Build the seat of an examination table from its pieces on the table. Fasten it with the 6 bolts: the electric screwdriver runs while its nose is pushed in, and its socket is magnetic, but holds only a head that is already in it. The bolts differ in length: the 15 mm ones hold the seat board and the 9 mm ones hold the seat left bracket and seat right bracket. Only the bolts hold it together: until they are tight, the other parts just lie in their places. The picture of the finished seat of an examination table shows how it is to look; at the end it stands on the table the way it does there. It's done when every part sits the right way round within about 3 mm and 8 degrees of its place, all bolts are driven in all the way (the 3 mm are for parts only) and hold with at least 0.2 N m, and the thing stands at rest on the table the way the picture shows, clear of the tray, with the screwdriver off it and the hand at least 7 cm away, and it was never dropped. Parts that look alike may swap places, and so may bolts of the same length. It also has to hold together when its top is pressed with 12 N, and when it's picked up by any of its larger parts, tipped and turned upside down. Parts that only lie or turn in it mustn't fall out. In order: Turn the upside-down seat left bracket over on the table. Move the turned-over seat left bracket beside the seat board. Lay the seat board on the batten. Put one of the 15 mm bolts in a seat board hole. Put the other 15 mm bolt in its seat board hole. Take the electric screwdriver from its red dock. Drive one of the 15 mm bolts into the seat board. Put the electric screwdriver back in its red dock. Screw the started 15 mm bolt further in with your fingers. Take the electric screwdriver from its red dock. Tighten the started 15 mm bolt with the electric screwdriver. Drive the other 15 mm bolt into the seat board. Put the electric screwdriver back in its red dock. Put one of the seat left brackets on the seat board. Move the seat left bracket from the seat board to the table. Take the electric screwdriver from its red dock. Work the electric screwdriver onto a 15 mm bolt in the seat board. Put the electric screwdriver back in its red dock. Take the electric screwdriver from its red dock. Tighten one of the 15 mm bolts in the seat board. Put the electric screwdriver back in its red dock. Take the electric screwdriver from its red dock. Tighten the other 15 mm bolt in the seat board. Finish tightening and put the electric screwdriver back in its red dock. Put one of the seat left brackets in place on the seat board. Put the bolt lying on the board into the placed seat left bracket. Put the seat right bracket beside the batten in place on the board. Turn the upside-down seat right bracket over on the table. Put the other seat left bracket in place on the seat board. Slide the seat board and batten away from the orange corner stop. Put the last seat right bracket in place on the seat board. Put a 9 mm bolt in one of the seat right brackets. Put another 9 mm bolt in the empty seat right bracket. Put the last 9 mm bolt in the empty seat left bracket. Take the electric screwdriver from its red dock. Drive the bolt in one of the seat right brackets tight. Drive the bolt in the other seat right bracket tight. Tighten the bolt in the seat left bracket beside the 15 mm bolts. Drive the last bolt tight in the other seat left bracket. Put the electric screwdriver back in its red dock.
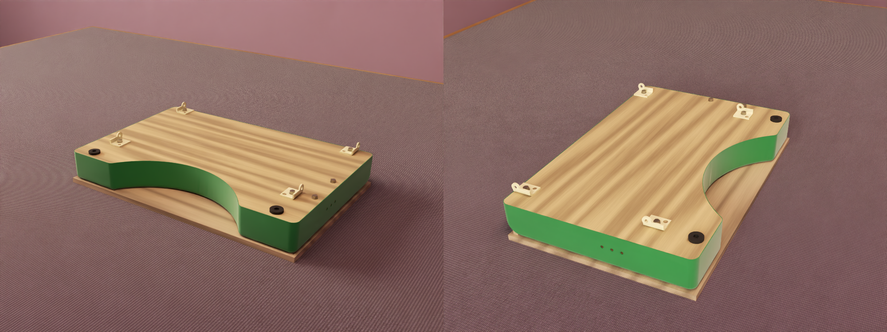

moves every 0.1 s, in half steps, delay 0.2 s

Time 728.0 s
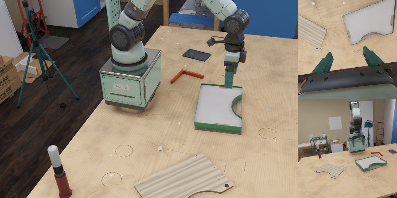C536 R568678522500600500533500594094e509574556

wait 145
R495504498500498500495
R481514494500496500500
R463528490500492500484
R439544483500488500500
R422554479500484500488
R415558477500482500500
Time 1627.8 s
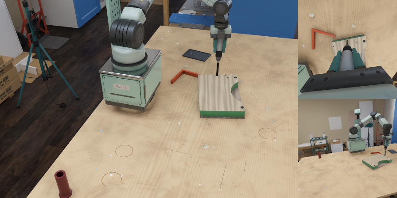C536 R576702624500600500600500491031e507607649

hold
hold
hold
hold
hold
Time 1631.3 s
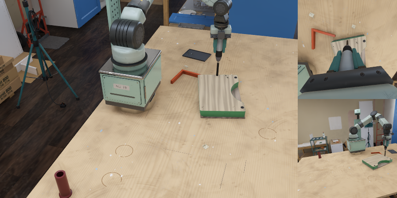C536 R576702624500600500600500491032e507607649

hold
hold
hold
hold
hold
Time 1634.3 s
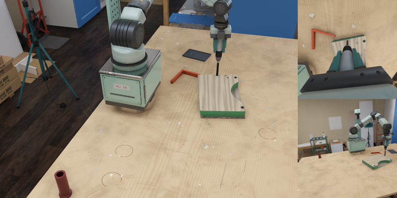C536 R576702624500600500600500491032e507606649

hold
R499500498
R499498498
R500494500
R500488500
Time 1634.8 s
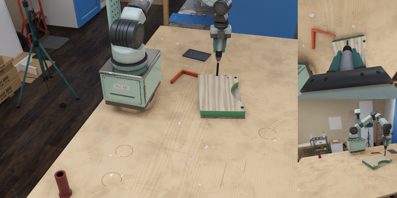C536 R576702624501600500600499491032e507606649

R500482500
R500478500
R504480501500504500500
R515486495500520500500
R525494487500534500500
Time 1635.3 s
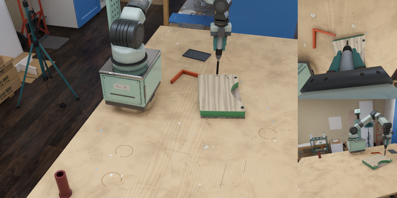C536 R576698624500600500599500490032e506605648

R535500484500544500500
R537498485500546500500e530530500
R533496486500540500500
R524498489500530500500
R513498493500516500500
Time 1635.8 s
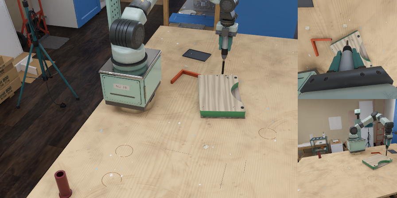C536 R584698621500600500590500456032e512610648

hold
hold
hold
hold
hold
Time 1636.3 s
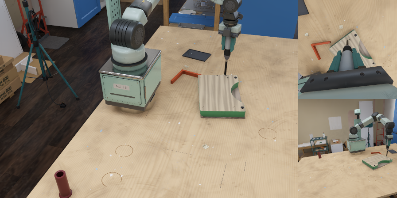C536 R585698620500600500587500450032e514611647

hold
hold
hold
hold
hold
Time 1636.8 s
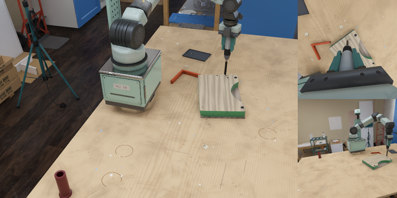C536 R585698620500600500587500450032e514611647

hold
hold
hold
hold
hold
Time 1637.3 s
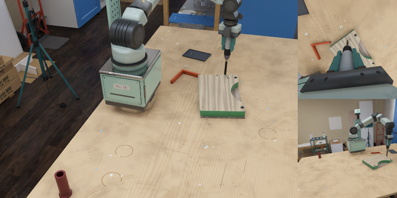C536 R585698620500600500587500450032e514611647

hold
hold
hold
hold
hold
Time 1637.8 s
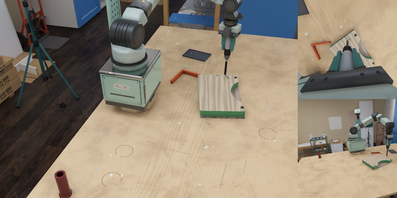C536 R585698620500600500587500450032e514611647

hold
hold
hold
hold
hold
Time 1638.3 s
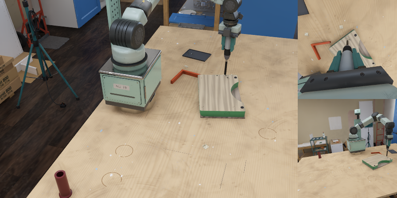C536 R585698620500600500587500450032e514611647

hold
hold
hold
hold
hold
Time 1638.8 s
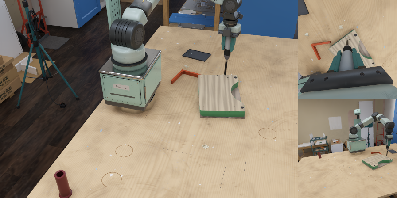C536 R585698620500600500587500450032e514611647

hold
hold
hold
hold
hold
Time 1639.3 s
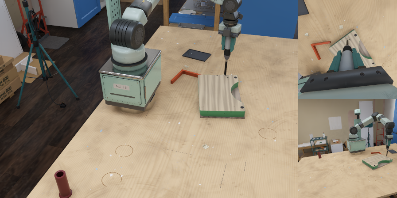C536 R585698620500600500587500450032e514611647

hold
hold
hold
hold
hold
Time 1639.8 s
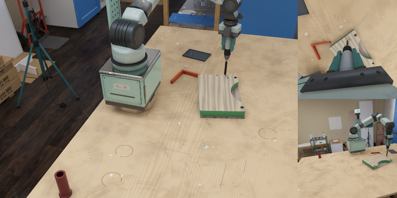C536 R585698620500600500587500450032e514611647

hold
hold
hold
hold
hold
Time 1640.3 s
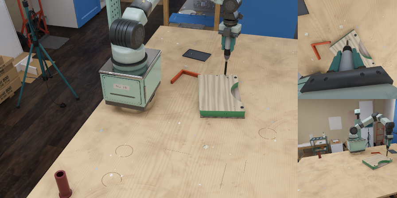C536 R585698620500600500587500450032e514611647

hold
hold
hold
hold
hold
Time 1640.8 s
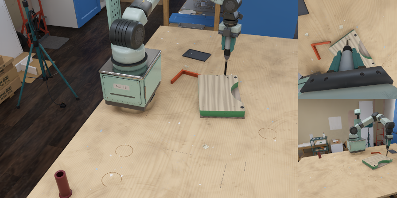C536 R585698620500600500587500450032e514611647

hold
hold
hold
hold
hold
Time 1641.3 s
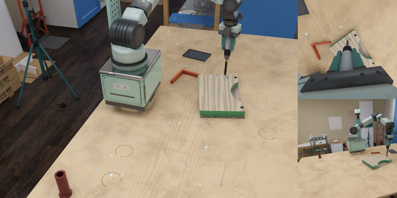C536 R585698620500600500587500450032e514611647

hold
hold
hold
hold
hold
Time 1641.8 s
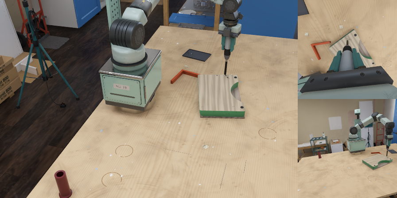C536 R585698620500600500587500450032e514611647

hold
hold
hold
hold
hold
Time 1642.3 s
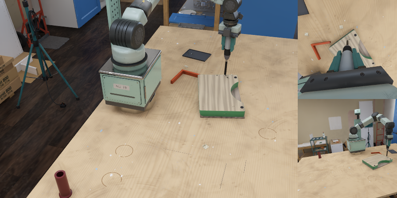C536 R585698620500600500587500450032e514611647

hold
hold
hold
hold
hold
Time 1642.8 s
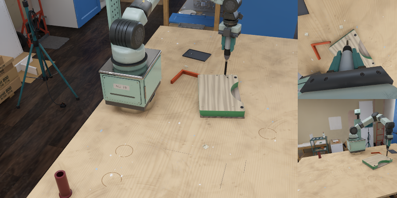C536 R585698620500600500587500450032e514611647

hold
hold
hold
hold
hold
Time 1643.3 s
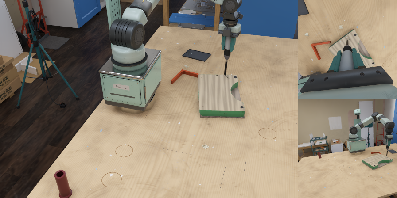C536 R585698620500600500587500450032e514611647

hold
hold
hold
hold
hold
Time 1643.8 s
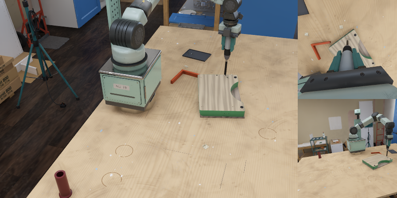C536 R585698620500600500587500450032e514611647

hold
hold
hold
hold
hold
